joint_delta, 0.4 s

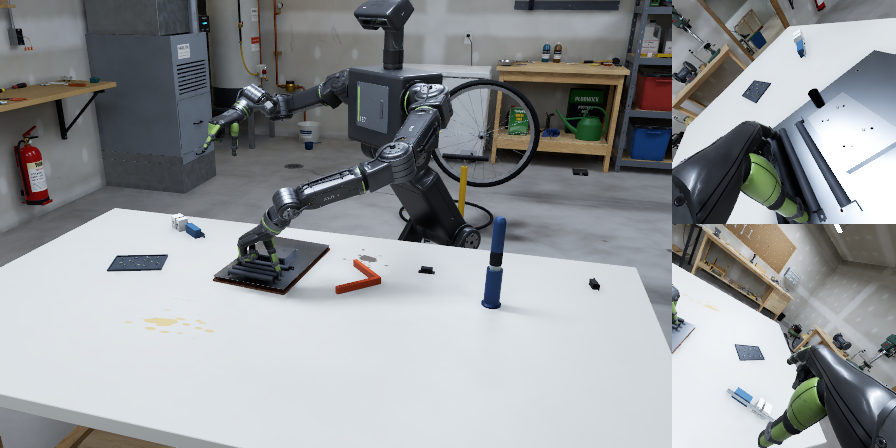R joints 44 62 -37 122 45 -61 37, 520 -240 1018, 33 9 -94, 91 24 34, 72, tips 15 -12 123, 15 106 123, 6 43 75, -10 40 66, -21 39 59. L joints 69 33 -86 55 107 -45 -47, 610 184 800, -1 0 -100, -56 83 1, 72, tips 16 13 123, 15 -106 123, 6 -44 75, -10 -41 66, -21 -39 60. Torso joints 424. Base. Camera 1229 1495 1476, -52 -78 -36, -83 55 0

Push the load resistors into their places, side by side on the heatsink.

R500500500501500500500501t500500500i500501500m500500500r500500500l500500499 L506506502510498494507499t499500501i500500500m500500500r500500500l500500499 B500500500
